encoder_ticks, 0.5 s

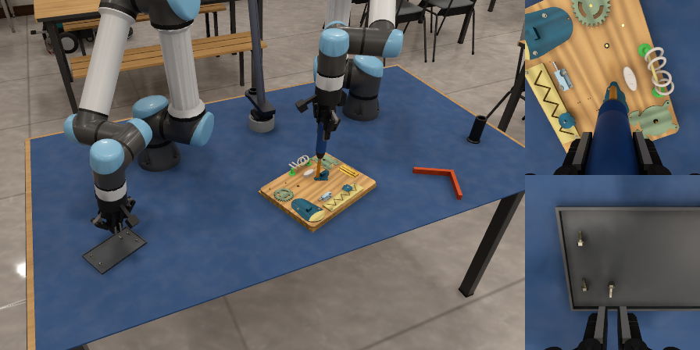R joints -43 4 135 134 101 111, 391 -612 51, -18 -10 -98, 45 -89 0, 8. L joints 34 4 106 110 90 121, 399 31 211, -1 0 -100, -100 4 1, 32. Camera 1337 -579 925, -71 31 -63, 40 92 1
1557,2093,3579,3577,3197,3308,8,2432,2094,3256,3302,3070,3430,32

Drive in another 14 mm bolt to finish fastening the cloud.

1558,2102,3583,3591,3197,3308,9,2433,2097,3263,3312,3071,3431,0
